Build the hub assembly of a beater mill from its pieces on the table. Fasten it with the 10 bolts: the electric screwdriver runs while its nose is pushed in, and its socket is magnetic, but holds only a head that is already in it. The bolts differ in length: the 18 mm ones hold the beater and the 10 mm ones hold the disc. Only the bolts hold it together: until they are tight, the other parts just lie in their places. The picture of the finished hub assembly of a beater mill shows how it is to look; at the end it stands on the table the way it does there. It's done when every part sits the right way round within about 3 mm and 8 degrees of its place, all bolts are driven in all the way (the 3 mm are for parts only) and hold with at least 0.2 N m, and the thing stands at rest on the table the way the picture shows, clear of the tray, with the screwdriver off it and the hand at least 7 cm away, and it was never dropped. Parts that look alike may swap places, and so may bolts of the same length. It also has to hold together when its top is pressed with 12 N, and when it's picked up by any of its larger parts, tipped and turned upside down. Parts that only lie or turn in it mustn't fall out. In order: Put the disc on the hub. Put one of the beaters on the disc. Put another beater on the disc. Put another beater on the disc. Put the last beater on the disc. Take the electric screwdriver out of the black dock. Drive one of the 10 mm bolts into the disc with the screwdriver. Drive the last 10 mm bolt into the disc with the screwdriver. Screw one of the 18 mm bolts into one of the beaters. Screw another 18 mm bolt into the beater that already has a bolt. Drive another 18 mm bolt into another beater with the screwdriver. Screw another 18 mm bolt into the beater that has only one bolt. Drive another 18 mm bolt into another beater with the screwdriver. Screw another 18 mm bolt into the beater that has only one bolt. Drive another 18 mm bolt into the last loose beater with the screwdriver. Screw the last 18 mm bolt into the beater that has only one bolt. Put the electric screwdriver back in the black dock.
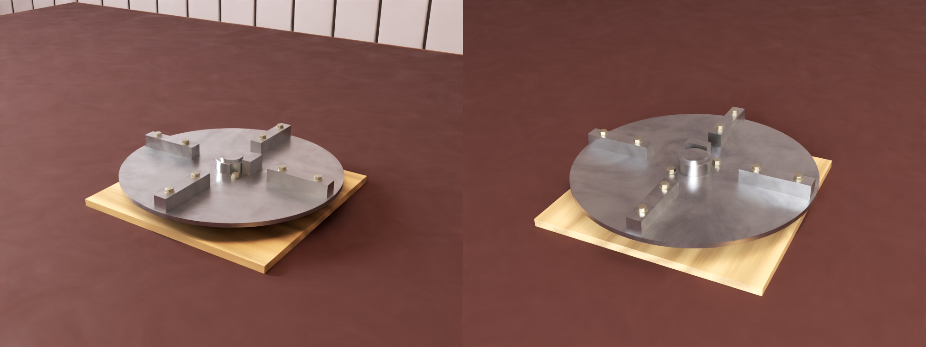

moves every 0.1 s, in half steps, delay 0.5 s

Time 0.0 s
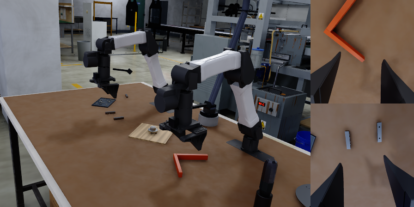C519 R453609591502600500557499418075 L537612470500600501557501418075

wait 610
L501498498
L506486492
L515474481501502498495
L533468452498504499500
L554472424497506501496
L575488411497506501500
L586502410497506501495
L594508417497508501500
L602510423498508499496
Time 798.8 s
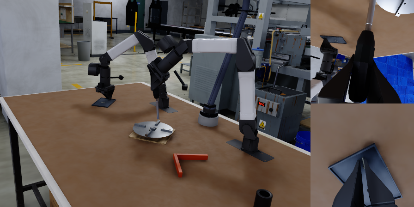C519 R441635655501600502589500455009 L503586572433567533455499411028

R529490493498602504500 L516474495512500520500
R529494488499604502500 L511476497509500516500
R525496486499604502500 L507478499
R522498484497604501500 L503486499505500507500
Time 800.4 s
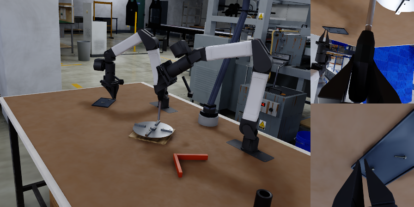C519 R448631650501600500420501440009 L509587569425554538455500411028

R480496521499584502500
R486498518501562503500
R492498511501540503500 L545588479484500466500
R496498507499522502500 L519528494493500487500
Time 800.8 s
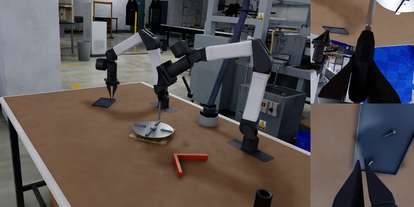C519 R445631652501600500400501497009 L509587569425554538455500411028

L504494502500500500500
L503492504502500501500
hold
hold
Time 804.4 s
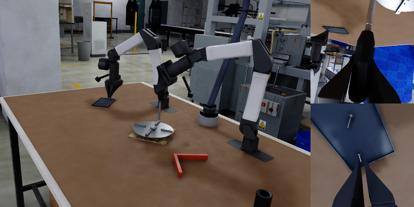C519 R441631655501600500411501546009 L509586569424553538455500411028

R505526496499500497500 L560636464474500450500
R504526497 L561638462
R504522497 L563638463
hold
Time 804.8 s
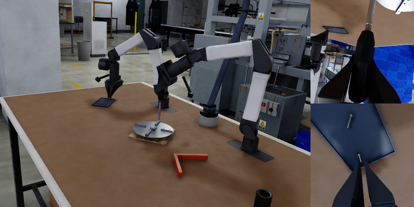C519 R442632655502600500411501546009 L509587569425554538455500411028

hold
hold
hold
hold
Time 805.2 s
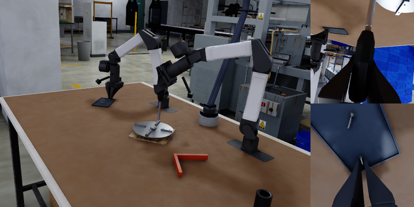C519 R442635655501600501411501546009 L509588569425554538455500411028

hold
R506516497500500496491
hold
hold
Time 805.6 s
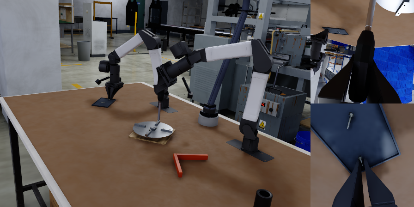C519 R442635655501600501411501546009 L509588569425554538455500411028

hold
hold
hold
hold
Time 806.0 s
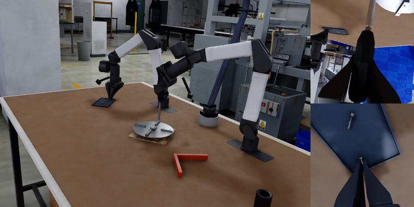C519 R442635655502600500411502546002 L509588569425554538455500411028

hold
hold
hold
hold
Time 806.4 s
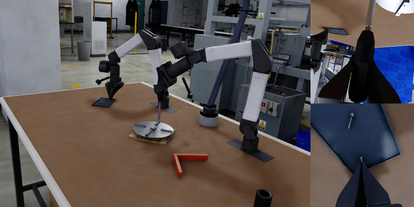C519 R442635655502600500411502546002 L509589569425554538455500411028

hold
hold
R502510496501500498500
R497488496500500500500
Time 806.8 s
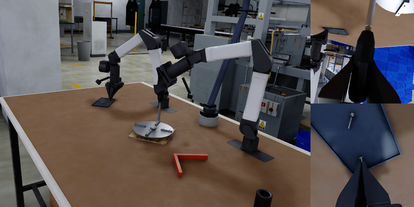C519 R442635655502600500411502546002 L509589569425554538455500411028

R493462492498498504500
R489432474494490503500
R485414451486480504500
R486432420476466503500
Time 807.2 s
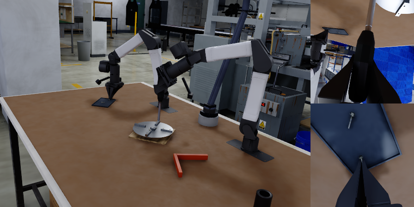C519 R442635655502600500411501546002 L509589569425554538455500411028

R496460393468456501500
R504482378462450500500
R512494371459448496500
R515496370457448495500
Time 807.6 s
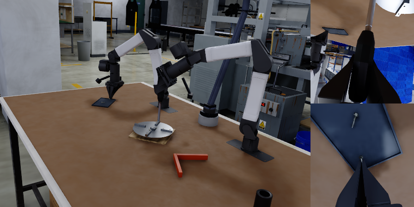C519 R442630652503600498410504544002 L509589569425554538455500411028

R521494368455448494500
R528488367454448496500
R537482368454450496500
R545478370453450495500
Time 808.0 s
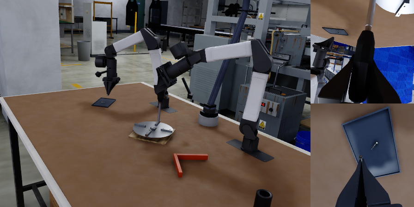C519 R442623635505598480402509519002 L509589569425554538455500411028

R551474375451452494500
R556474378451454494500
R560470380449454493500
R564470384447456492500
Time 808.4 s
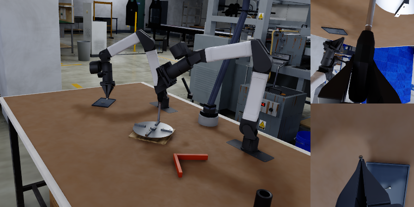C519 R445622613516590459402511486002 L509589569425554538456501410028

R568468389446458491500
R573466394446460491500
R572462398446464491500
R569454412452470492500
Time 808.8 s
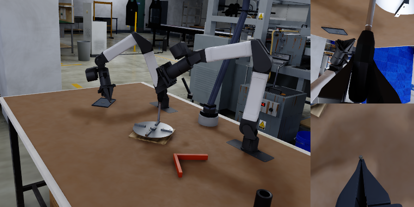C519 R454617592532575442410505457002 L509589569425554538456501410028

R562448431462478495500
R549454456478488495500
R534466475491496495500
R521476486497498496500
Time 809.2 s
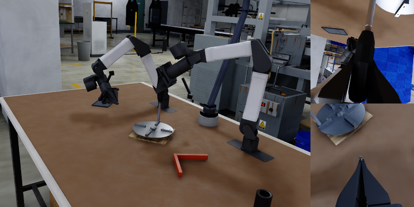C519 R465612573550554432423491436002 L509589569425554538456501410028

R512482495
hold
hold
hold
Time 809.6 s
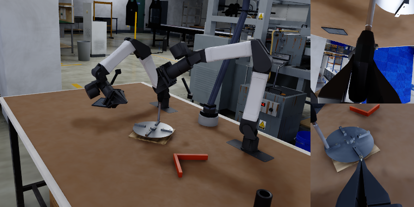C519 R474605563560539430431480430002 L509589569425554538456501410028

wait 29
L546594473480502465500
L516534486490502485500
L492474498499502506500
L474418506510502524500
L468374513518502539500
L466340518522502548500
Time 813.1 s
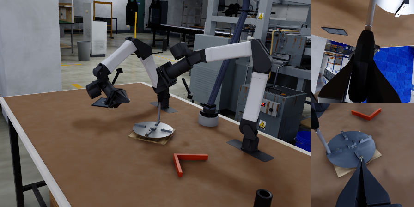C519 R476604562560538430431481430002 L509589568425554538456501410028

L467332519524502549500
L471346516520500543500
L480386516515500531500
L496456512509500509500
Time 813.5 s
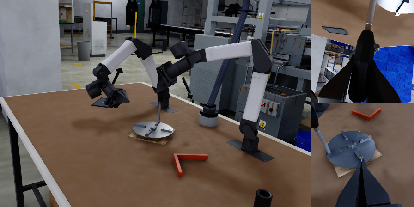C519 R476604562560538430431481430002 L508587568424553537456500410028

L503462506505500503500
L497414496510502512500
L478372486515502531500
L457360475523506551500
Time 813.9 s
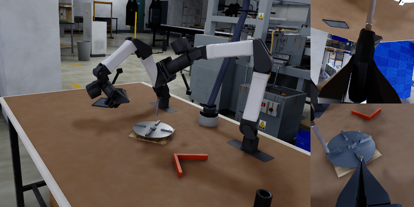C519 R476604562560538430431481430002 L507580569421547539456500410028

L445360455527506564500
L442358442526506575500
L450380446520504572500
L455416458513504561500
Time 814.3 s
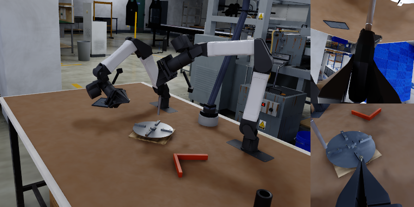C519 R476604562560538430431481430002 L508576568422549540455501411028

L462448478510504546500
L475464496
L483468507
L488468505
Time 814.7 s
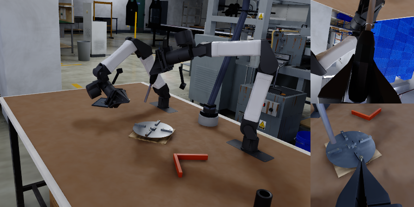C519 R476604562560538430431481430002 L499561560413519546453498412028

hold
hold
hold
hold
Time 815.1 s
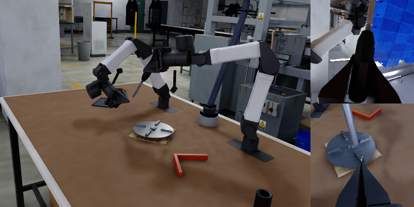C519 R476604562560538430431481430002 L494561558412507548452494412028

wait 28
R508482498
R513476498
R515474497497498501500
R515478497
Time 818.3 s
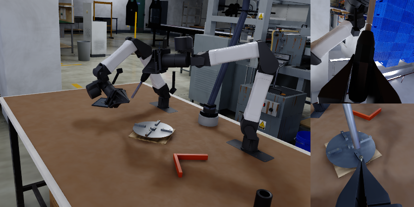C519 R476604562560538430431481430002 L494561558412507547452494412028

R511480497496500498500 L496462503503502515500
R506478497493506496500 L496470503502500513500
R504478497 L498472504503500511500
R504478497493506496500 L497472501503500511500
R507478495493502496500 L496468503
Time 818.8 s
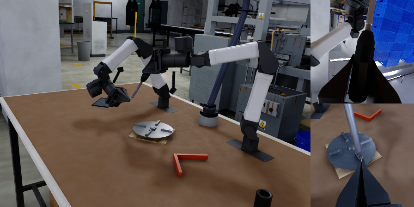C519 R477602561561539430432480430002 L494561558412507547452494412028

R512480490495500497500 L496460507504502514500
R513482489 L496454507505502516500
R515484490495498497500 L496446507506504519500
R514484491 L495446509508504520500
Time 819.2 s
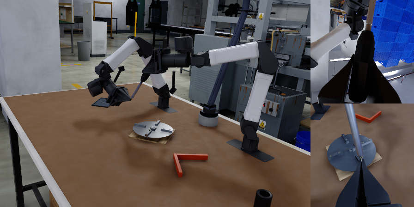C519 R478602561560538429431480431002 L494561558412507547452495412028

R514484491
R513486493499500502500 L495448509
R512488495507500508500 L495452509507504517500
R514484496511500513500 L497466510505504512500
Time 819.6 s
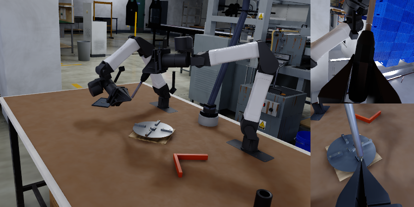C519 R478602561560538429431480431002 L494561558412507548452494412028

R513480498513502514500 L495482509503502506500
R513476498509502509500 L494490508
L494488508503502506500
hold
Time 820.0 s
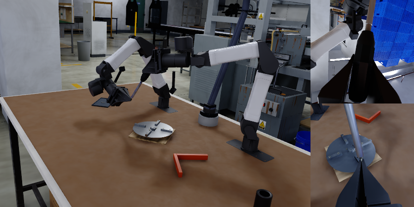C519 R478602561559540430431480431002 L494561558412507548452494412028

hold
hold
L494490508
hold
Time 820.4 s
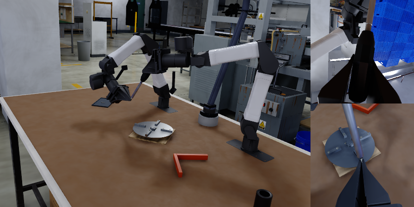C519 R478602561554551433431481430002 L494561558412507547452495412028

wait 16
R513474493 L494492508502502505500
R516464491491500495500 L497514505499502497500
R521448486486500492500 L499544502498500487500
R526430485480500487500 L504574502496500478500
R533414481474498484500 L508604506493502467500
R535412480475498482500 L509604509493504467500
R535414480 L507592513495504470500
R525436486482498488500 L502554510498504483500
R514464491490498493500 L499510506501502498500
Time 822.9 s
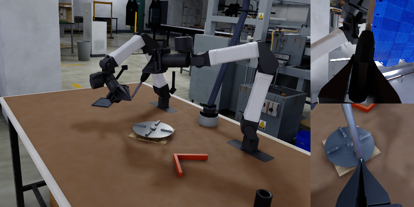C519 R478602561554551433431481430002 L494562558412507547452495412028

R509476496492500494500 L498488504502502505500
R508480498494500494500 L498476504504502509500
R506482497 L498474504503502511500
hold
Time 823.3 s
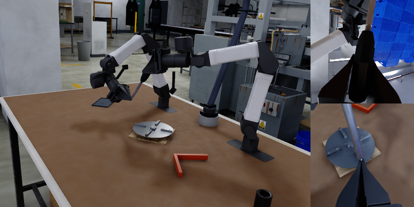C519 R479601560554551433431480430001 L494562558412507548452495412028

R508482498494500494500 L499474506
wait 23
R506484497496500495514 L498470504505502512500
R504490500496500498509 L498456504505502516500
R500496504500500500500 L498442504508502520500
R485500515 L497440501507500522500
R472504528502500501500 L498440504
R461502531
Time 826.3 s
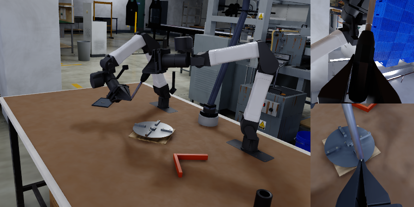C519 R479602560553552434432480430004 L494561557412507547453494412028

R462502529
R475502521
hold
hold
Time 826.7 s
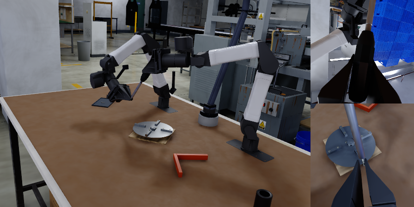C519 R477602563553552434432480430011 L494561558412506547452494412028

R494504503
hold
hold
hold
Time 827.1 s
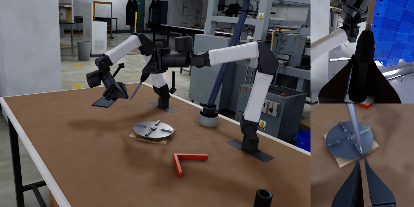C519 R473601566553552433432480430011 L494561558412506547453494412028

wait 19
R489508512503498504500 L494436503506500514500
R477512526502496510500 L485428508506496506500
R464530546501486528500 L462436512502490488500
R451552567502476551500 L439454517496484469500
R444566584504466565500 L436484518490480451500
R439568592507460567504 L450508512484478444500
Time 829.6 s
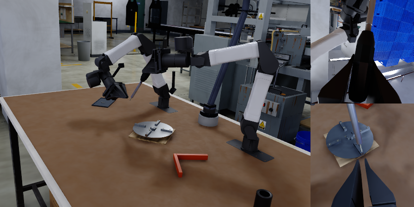C519 R473601567553553434432480430011 L494561558412507547452495412028

R437564598511458565500 L472530501481478447500
R433556605514458562500 L487544491480480453500
R433548609517458557500 L494540481486486470500
R433542612518458551500 L493522476493494492500
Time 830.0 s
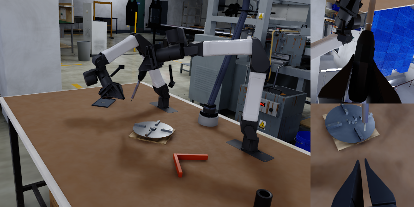C519 R466608577546565440448465422011 L486561559413530539459501409028

R435534613521458545500 L492502482
R438528616523458542500 L483496484
R437524618527458539503 L487494486
R437520618527460535500 L490482490
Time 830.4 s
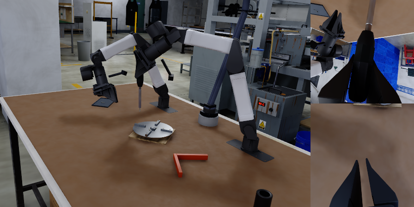C519 R456617594531584455483459411015 L484573557426563523470501404028

R437512618529460531500
R440504617531460528496
R449516609529464522500
R461536595526468514500
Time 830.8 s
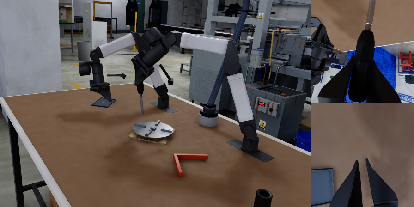C519 R447622613518595474516471406016 L484579555428566522471500404028

R475546568519478508500
R490550540
R499540520505496498500
hold
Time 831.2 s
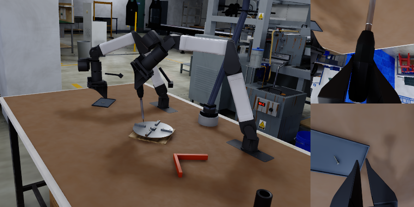C519 R438624633506600493541491409014 L484581554429567521471500404028

hold
R503512506502500496500
hold
hold
